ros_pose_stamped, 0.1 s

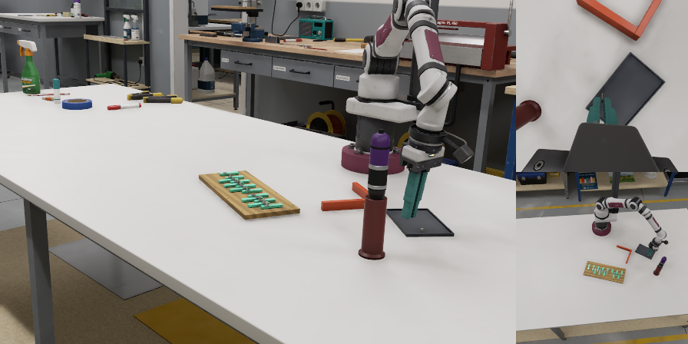R 325 348 799, -1 -15 -99, -100 5 0, 6. Camera 1346 1030 1213, -64 -71 -27, -75 66 2
pose: {position: {x: 0.3254, y: 0.3477, z: 0.7994}, orientation: {x: 0.686, y: -0.724, z: 0.052, w: 0.052}}
gripper: {position: 0.0061}

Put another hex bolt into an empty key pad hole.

pose: {position: {x: 0.3457, y: 0.3201, z: 0.8170}, orientation: {x: 0.673, y: -0.740, z: 0.007, w: 0.005}}
gripper: {position: 0.0037}
